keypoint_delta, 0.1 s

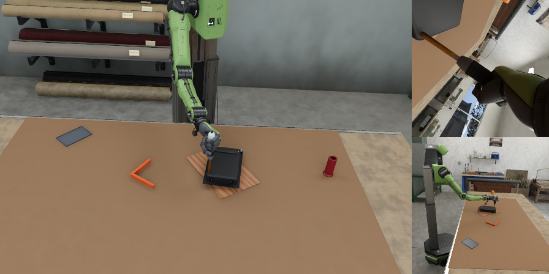R 40 964 1185, -34 5 -94, 94 5 -33, 0, tips 35 64 103, 20 38 68, 6 37 67, -9 34 61. Base. Camera 1953, 3 60 80, 100 -4 0

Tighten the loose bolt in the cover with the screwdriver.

R500493500500500500500500500t499502499i500507490m500510492r499507492 B500500500
